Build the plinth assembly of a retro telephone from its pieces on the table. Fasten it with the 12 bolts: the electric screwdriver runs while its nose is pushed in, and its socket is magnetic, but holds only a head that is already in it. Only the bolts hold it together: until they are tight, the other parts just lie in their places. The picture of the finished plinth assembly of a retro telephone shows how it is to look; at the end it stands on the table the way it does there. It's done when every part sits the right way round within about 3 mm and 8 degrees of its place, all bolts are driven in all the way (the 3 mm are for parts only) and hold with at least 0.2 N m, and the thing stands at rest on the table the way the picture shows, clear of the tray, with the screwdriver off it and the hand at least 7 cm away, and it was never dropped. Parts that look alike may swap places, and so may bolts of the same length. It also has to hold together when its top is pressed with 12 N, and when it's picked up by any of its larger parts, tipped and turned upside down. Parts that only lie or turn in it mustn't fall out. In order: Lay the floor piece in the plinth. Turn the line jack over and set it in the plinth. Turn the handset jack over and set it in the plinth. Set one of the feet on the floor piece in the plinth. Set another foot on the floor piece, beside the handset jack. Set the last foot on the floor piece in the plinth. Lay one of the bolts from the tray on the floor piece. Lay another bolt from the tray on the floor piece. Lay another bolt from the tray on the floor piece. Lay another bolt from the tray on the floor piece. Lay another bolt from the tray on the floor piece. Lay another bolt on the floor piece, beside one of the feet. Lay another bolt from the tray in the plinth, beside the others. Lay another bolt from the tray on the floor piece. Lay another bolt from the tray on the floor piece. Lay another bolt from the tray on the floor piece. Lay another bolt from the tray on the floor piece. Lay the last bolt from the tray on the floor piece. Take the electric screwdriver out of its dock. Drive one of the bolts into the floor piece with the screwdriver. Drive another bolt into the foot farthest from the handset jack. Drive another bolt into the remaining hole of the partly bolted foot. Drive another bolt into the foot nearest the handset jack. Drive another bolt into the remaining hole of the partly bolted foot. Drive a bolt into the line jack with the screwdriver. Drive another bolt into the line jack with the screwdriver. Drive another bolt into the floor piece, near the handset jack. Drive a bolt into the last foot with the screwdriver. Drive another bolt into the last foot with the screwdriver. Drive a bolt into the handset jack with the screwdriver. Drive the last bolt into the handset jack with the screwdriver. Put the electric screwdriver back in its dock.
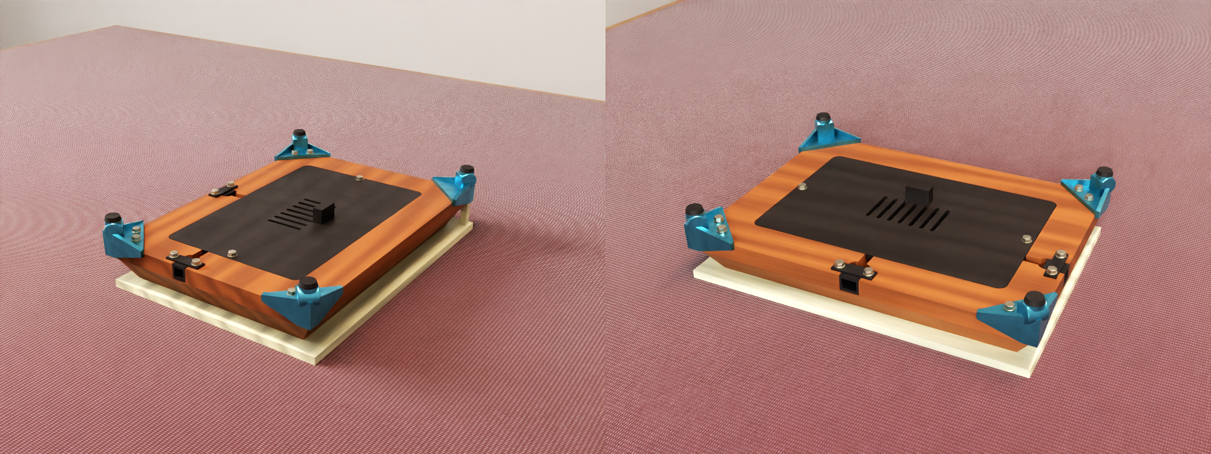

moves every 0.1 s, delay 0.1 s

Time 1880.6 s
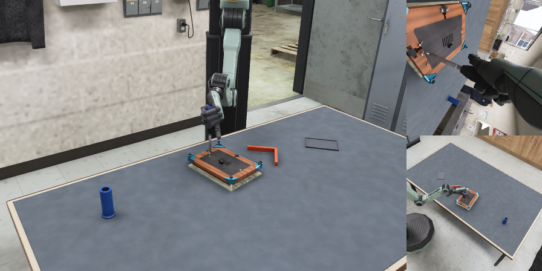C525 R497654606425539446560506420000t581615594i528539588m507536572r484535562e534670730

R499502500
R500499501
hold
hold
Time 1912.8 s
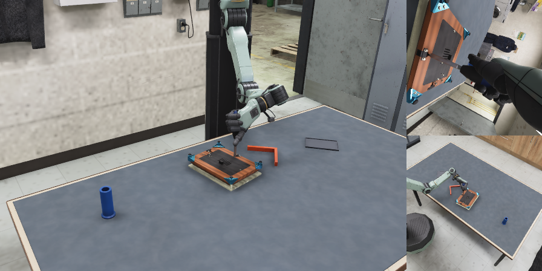C525 R522656613410536524477507403000t581614594i528539588m507536572r484535561e558654707

R501497500501500501500
R501495500
R501493500
R501490500
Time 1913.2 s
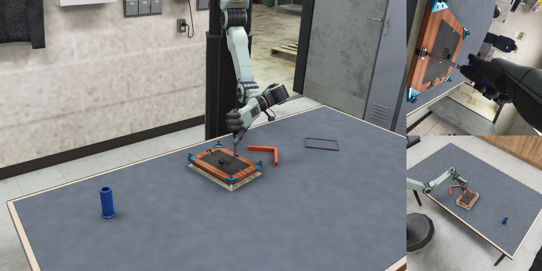C525 R523655613410535525477508403000t581614594i528539588m507536572r484535561e558654706

R501489500
hold
R500498500
hold
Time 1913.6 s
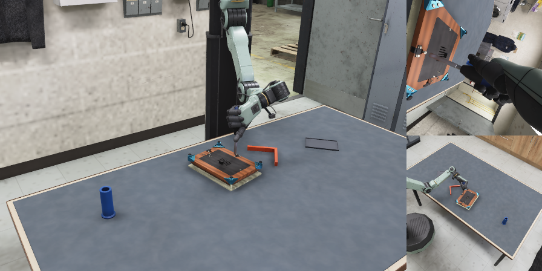C525 R523652612410535524477508403000t581614594i528539588m507536572r484535561e558653705

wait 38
R500499500
hold
hold
hold
hold
hold
hold
hold
hold
hold
hold
hold
hold
hold
hold
R503500500500500502500
R506502500500500504500
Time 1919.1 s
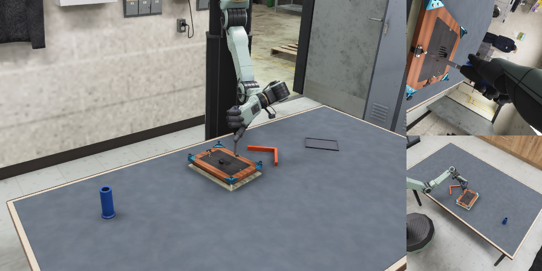C525 R523652612409534525477508403000t581614594i528539588m507536572r484535561e558653705

R508502500500500504500
R507502500500500504500
R507502500500499505500
R506503500500499504500
